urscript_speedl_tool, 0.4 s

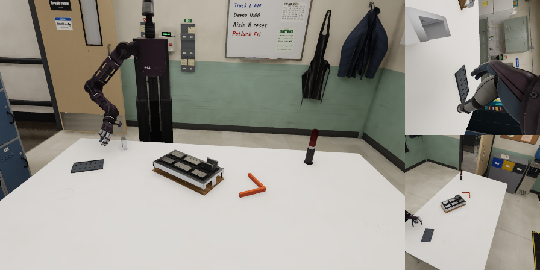R -537 597 1215, -45 76 -46, 56 -16 -82, 70, tips 13 -2 104, 20 80 105, 5 81 105, -8 34 55, -17 33 50. Base. Camera 671, 1 41 91, 100 -2 0

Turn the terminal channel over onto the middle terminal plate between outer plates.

speedl(in_tool([0.056, 0.044, -0.017, -0.21, 0.67, 0.06]), a=5)
rq_move(34)
set_thumb([0.000, 0.000, 0.000])
set_index([0.000, 0.000, 0.000])
set_middle([0.000, 0.000, 0.000])
set_ring([0.000, 0.000, 0.000])
set_little([0.000, 0.000, 0.000])
set_base([0.000, 0.000, 0.000])
